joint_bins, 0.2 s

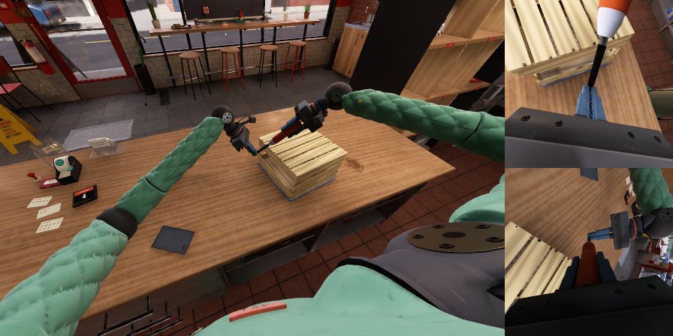R joints 34 82 -37 122 -71 53 -127, 644 -381 1102, 29 65 -70, 30 64 71, 30. L joints 53 6 -58 90 76 -87 134, 699 -263 986, -25 -52 -82, -91 43 0, 2. Torso joints 763. Base. Head -21 46. Camera 138 -37 1522, 64 -25 -73, -36 -93 0

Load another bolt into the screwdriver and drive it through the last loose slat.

128 128 128 128 128 128 128 50 128 129 128 128 128 128 127 0 128 128 128 128 128 128
